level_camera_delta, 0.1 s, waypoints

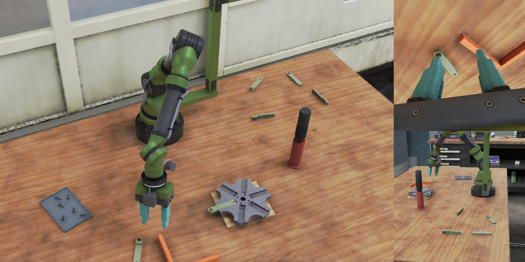R -86 1209 941, 1 97 -23, 96 -8 -28, 49. Camera 1290, 2 68 74, 100 -3 0

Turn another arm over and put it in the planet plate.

R455512475491473510501
